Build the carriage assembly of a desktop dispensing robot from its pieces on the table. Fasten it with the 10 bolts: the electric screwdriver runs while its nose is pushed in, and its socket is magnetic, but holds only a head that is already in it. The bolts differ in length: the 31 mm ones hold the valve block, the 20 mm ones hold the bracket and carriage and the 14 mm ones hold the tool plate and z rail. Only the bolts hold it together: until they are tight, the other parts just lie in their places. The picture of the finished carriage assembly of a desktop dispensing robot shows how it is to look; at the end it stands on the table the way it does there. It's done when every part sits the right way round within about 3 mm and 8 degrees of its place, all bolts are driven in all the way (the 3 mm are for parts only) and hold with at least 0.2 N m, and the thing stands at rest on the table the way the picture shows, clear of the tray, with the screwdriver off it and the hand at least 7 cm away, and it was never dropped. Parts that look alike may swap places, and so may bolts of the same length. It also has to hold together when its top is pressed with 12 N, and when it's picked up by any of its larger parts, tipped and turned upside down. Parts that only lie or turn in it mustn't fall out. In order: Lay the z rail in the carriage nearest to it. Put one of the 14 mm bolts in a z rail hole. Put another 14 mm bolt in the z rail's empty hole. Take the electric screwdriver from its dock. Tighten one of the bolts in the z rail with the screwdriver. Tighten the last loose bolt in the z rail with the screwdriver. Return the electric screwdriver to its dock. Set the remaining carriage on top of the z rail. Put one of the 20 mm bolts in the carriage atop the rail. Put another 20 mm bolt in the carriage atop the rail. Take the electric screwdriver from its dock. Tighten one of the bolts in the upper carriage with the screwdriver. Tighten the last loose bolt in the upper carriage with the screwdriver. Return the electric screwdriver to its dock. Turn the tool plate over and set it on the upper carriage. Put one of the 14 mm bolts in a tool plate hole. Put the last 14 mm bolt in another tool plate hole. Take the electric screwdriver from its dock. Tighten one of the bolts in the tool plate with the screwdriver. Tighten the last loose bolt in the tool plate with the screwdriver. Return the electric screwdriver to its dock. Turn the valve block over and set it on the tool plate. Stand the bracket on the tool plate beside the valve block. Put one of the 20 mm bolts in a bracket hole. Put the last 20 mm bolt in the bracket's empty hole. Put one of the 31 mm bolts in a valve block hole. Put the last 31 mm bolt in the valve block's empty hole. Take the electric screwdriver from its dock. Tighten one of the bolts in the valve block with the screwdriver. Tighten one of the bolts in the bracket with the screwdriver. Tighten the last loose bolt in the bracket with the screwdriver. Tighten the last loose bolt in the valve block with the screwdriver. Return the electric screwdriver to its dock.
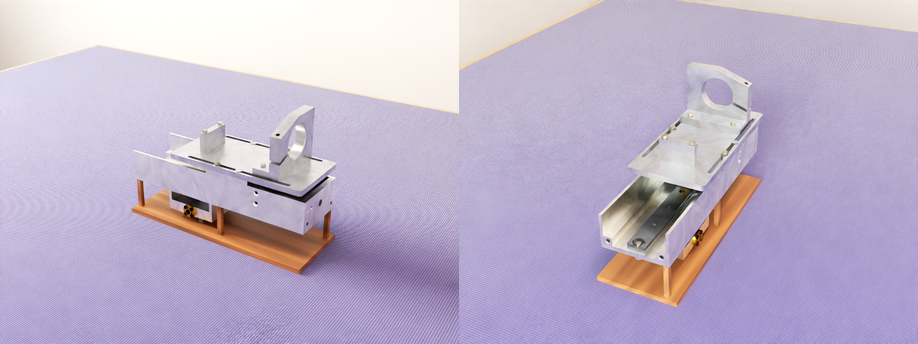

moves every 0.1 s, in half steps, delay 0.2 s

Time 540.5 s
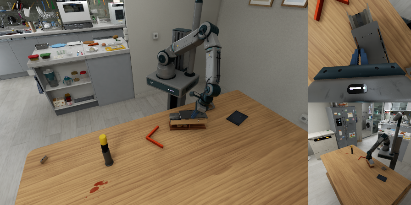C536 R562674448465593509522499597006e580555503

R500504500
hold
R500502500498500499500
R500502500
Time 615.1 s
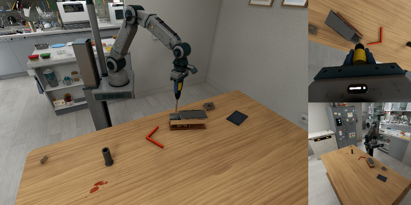C536 R536623450499600500436499423034e474531502

R593502562501482498500
R585508556501484498500
R572516545500486500500
R554522531500490500500
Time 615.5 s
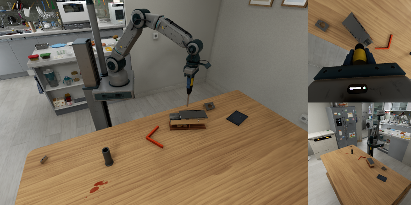C536 R553623461500600500446500416034e483535505

R532528518
R514522507499498498500
R503510503
hold
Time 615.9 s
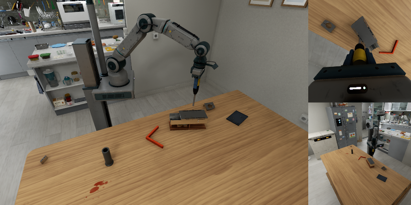C536 R565628469500600500452500412034e491541506

hold
hold
hold
hold
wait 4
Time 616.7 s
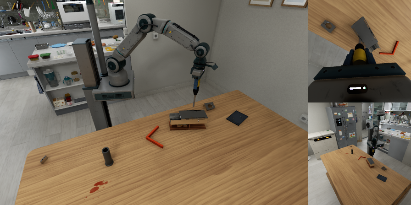C536 R565629469501600500452500412034e491542506

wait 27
R500504500
R498518499
R498530499
R498532499
R500526500
R500518500
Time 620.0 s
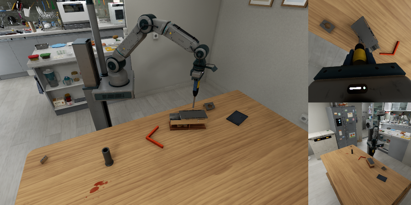C536 R565633469501600500452500412034e492543505

R500512500
R498508501
R498510501
R500508500
